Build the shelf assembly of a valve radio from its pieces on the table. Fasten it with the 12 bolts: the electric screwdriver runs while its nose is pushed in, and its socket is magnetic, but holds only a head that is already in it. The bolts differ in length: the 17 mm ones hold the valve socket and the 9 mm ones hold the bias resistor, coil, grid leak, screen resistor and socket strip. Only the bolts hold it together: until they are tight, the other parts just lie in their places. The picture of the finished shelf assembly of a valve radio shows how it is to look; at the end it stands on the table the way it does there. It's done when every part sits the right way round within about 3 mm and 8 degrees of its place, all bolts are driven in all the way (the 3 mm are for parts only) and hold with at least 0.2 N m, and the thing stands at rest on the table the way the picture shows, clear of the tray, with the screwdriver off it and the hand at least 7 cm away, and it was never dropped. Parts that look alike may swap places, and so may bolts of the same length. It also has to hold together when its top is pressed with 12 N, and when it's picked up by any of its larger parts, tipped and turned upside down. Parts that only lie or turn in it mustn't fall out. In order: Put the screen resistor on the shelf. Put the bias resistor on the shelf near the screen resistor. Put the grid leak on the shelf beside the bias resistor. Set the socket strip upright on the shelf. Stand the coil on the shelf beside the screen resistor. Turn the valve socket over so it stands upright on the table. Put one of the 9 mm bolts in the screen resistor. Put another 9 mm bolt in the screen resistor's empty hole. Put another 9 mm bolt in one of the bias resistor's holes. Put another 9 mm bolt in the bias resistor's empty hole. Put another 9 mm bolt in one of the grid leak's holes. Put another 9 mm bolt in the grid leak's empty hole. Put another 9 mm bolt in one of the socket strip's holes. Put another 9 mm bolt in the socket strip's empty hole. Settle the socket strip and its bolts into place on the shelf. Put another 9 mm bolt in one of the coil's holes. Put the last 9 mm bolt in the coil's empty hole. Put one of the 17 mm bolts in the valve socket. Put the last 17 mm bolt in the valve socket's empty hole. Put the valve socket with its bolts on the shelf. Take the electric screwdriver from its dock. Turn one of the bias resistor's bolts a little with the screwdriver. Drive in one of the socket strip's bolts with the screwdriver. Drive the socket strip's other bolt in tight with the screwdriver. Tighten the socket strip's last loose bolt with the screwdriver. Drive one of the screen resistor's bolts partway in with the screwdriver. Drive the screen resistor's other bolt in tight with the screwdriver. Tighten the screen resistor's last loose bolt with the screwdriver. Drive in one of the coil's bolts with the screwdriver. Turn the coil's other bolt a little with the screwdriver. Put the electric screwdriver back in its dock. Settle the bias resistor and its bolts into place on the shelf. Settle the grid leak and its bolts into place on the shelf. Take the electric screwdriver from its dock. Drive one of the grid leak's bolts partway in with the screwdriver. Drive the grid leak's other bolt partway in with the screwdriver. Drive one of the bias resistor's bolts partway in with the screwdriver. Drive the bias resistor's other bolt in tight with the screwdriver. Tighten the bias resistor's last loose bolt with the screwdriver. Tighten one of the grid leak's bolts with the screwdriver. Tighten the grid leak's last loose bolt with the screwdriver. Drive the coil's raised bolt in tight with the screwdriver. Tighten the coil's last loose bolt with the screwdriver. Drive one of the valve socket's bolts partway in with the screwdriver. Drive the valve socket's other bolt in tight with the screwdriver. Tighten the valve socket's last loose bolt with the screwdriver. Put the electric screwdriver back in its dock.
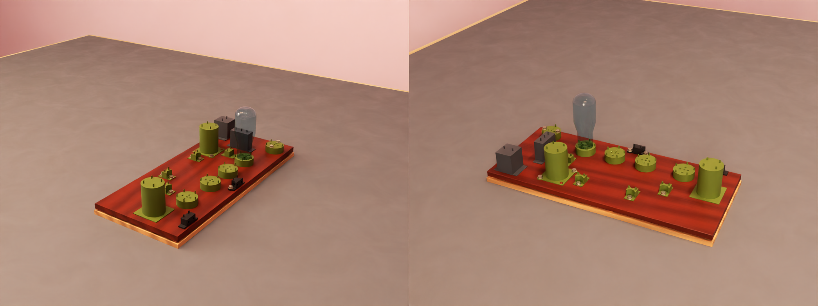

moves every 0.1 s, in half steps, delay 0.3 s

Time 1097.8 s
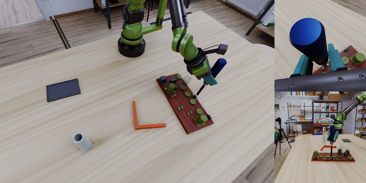C555 R585607345576564493490500400037e515523405

hold
R500498500
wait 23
R495502507
R490508515
R488512516
R490514515
R494516510
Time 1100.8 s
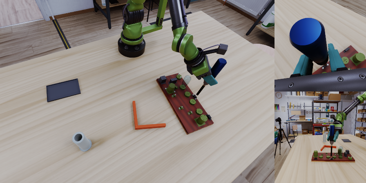C555 R585608346576564492490500400037e515523406

R497516506
R498512501
R500508500
hold
R500504500
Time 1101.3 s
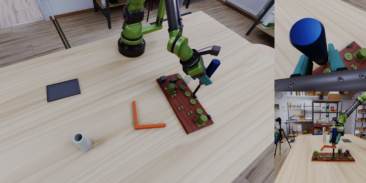C555 R583612348576564492490500400037e515523406

hold
R500506500
hold
hold
hold
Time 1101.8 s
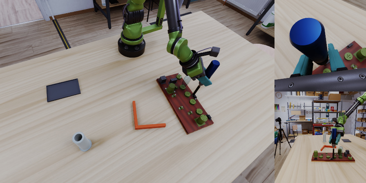C555 R583612348576564492490500400037e515523405

hold
hold
hold
hold
R501502502
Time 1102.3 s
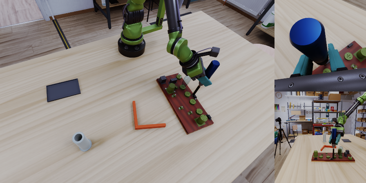C555 R583613348576564492490500400037e515523405

R501500502
R500500500
R500500500
hold
R502500499
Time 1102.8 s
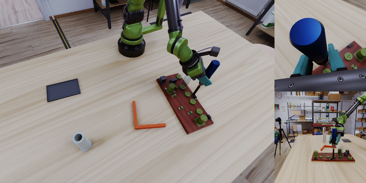C555 R583612348576564492490500400037e515523405

hold
R501500502
R499500503
hold
R498500501
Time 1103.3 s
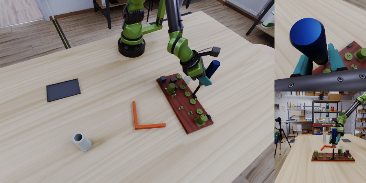C555 R583612348576565493490500400037e515523405

R497500499
R499500498
hold
R502500499
hold
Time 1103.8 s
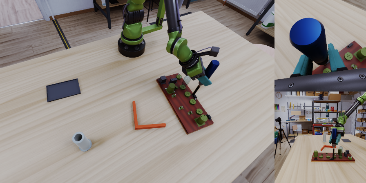C555 R583613348576564492490500400037e515523405

R500504500
hold
R500504500
hold
hold
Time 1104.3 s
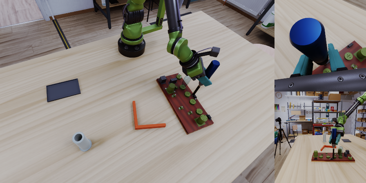C555 R583613348576564493490500400037e515523405

hold
hold
R500504500
R500506500
R500508500
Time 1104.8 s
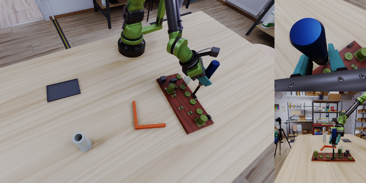C555 R583613348576564493490500400037e515523405

R500508500
R500508500
R500510500
hold
hold
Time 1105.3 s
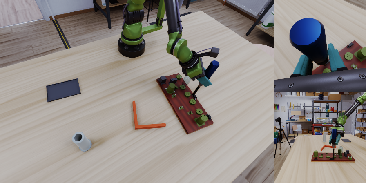C555 R583613348576564493490500400037e515523404

R501506502
hold
hold
hold
R500506500
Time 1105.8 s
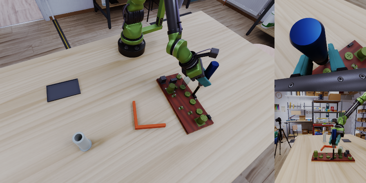C555 R583614348576564492490500400037e515523404

hold
R500508500
hold
hold
hold
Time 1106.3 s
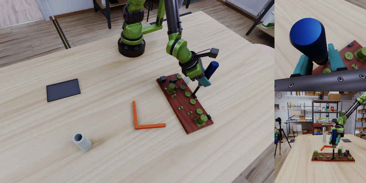C555 R583614348576564493490500400037e515523404

hold
hold
hold
hold
hold
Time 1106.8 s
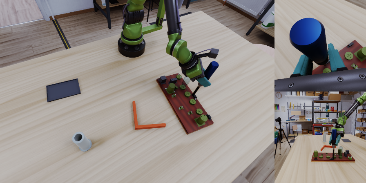C555 R583614348576564493490500400037e515524404

hold
hold
hold
hold
hold
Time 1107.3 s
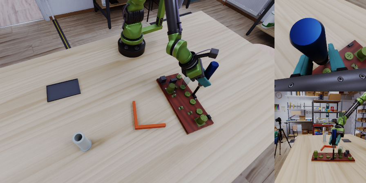C555 R583614348576564493490500400037e515524404

hold
hold
hold
hold
hold
hold
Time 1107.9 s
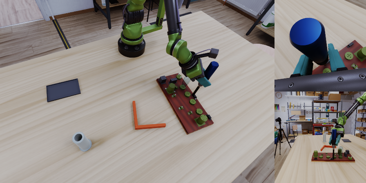C555 R583614348576564493490500400037e515524404

hold
hold
hold
hold
hold
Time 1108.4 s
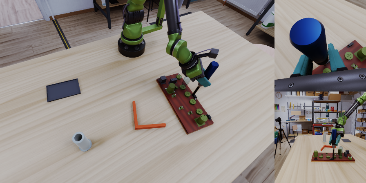C555 R583614348576564493490500400037e515524404

hold
hold
hold
hold
hold
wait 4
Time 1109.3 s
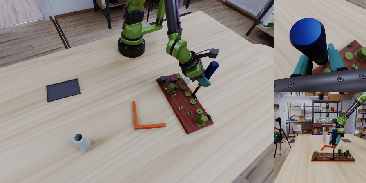C555 R583614348576564493490500400037e515524404

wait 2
R500498500
R500482500
R495464498
R486444496
R468446492
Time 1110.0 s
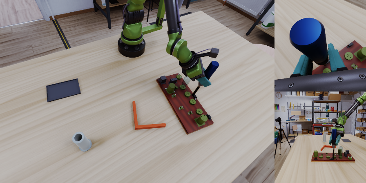C555 R583613348576564493491500400037e515523404

R439462485
R424482482
R429498482503500501500
R444508485
R460518490
